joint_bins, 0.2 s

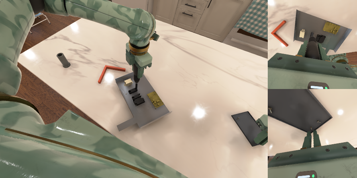R joints 49 30 -30 51 94 -141 -130, 464 -405 30, -42 -4 -91, 10 -99 0, 9. L joints 103 41 -110 111 115 -89 64, 439 182 188, -1 2 -100, -52 -85 -1, 34. Torso joints 339. Base. Head 28 58. Camera 126 32 601, 47 25 -85, 47 -88 0

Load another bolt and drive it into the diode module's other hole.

128 128 128 128 128 128 128 22 128 129 128 128 127 128 128 57 128 128 128 128 128 128
